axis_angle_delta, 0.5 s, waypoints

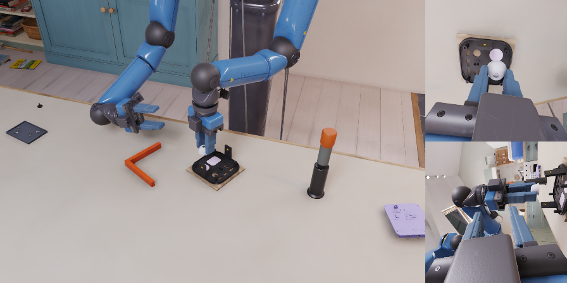R 452 -149 150, 18 95 26, 5 26 -97, 44. L 463 4 92, -1 -1 -100, -50 -86 1, 28. Base. Camera 1292 293 807, -74 -24 -62, -31 95 0

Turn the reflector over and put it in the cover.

right position: 0.0 0.1 0.0; rotation: -0.98 0.06 0.17 0.1
left position: 0.1 0.0 -2.1; gripper: 2.5
base: 0.0 0.0 0.0
